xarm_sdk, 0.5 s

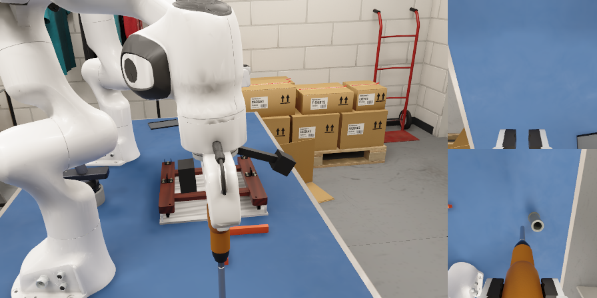R 361 -648 319, 4 1 -100, 0 -100 -1, 35. L 499 450 201, 0 0 -100, -100 0 0, 12. Camera 319 -1138 618, 9 92 -38, 99 -11 -3
right.set_servo_cartesian([361.3, -647.5, 318.8, -179.7, -2.4, 0.2])
right.set_gripper_position(374)
left.set_servo_cartesian([499.5, 449.7, 200.5, -179.7, 0.1, -90.0])
left.set_gripper_position(125)

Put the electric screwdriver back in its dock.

right.set_servo_cartesian([349.6, -691.6, 299.7, -180.0, -2.2, 0.0])
right.set_gripper_position(0)
left.set_servo_cartesian([499.4, 449.8, 200.6, -179.7, 0.1, -90.0])
